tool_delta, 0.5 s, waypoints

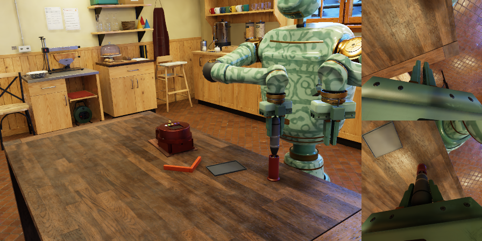R 332 421 1175, 0 100 0, 97 0 24, 36. L 423 363 915, 0 100 1, 100 0 -3, 8. Base. Camera 615, -2 29 96, 100 6 0

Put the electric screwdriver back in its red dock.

R500499515500500500490 L500500500500500500501 B500500500
